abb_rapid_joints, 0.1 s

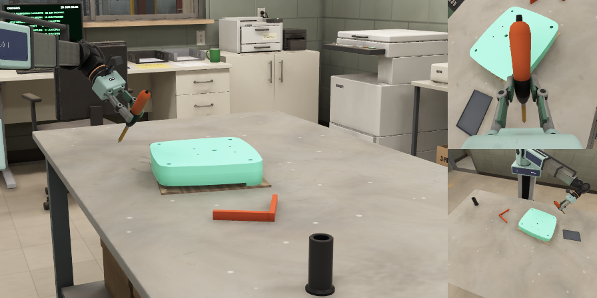R joints -56 82 138 138 -46 -100 -57, 553 462 153, 43 -61 -67, -88 -44 -17, 29. Torso joints 675. Base. Camera 43 -1250 473, 40 88 -23, 91 -42 -1
MoveAbsJ [-56.2,82.2,138.4,138.4,-45.7,-99.9,-57.0], vmax, fine, tool0;
g_MoveTo 29.3;
Set_torso [675.0];
Set_base [0.0,0.0,0.0];

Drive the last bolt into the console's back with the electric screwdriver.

MoveAbsJ [-57.4,80.8,141.4,141.4,-61.2,-101.5,-64.6], vmax, fine, tool0;
g_MoveTo 19.4;
